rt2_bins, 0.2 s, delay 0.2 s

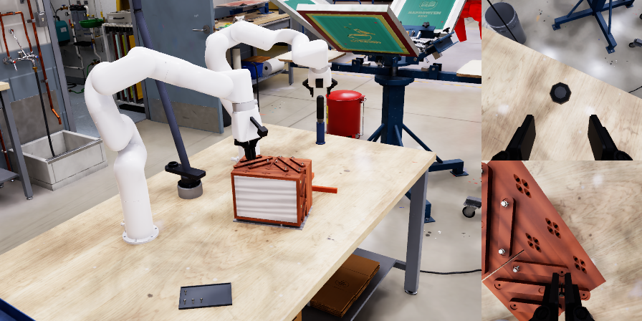R 334 -28 256, 14 -5 -99, -33 -94 1, 6. L 219 688 270, -22 45 -87, 90 44 0, 62. Camera 1299 -1315 907, -57 73 -39, 80 59 -7

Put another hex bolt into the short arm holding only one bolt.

0 130 127 125 128 128 128 239 128 128 128 128 128 128 76
